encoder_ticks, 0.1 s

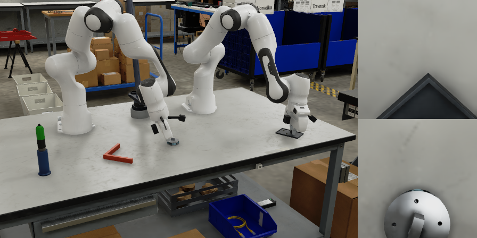R joints 21 29 27 141 53 -4 -86, 412 -27 30, 7 30 -95, 97 -24 0, 6. L joints -8 36 -14 122 23 27 -150, 568 579 15, -2 -5 -100, 94 -34 0, 2. Camera 1992 -768 749, -84 42 -34, 45 89 1
2288,2383,2356,3650,2646,2000,1071,6,1961,2456,1888,3432,2315,2358,338,2

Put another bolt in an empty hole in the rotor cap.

2283,2384,2361,3651,2646,1995,1067,0,1961,2456,1888,3432,2315,2359,337,0
